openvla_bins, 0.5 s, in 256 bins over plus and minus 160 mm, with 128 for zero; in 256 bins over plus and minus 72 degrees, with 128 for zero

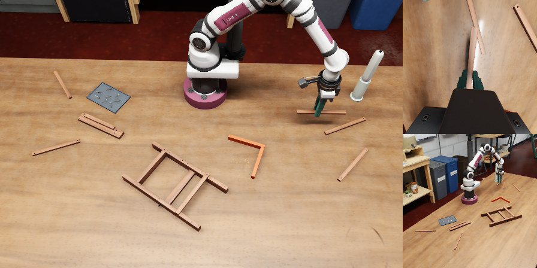R 402 -81 1236, 4 55 84, -4 84 -55, 12. Camera 1084, -3 -55 -84

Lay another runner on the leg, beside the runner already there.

51 167 105 130 154 167 28
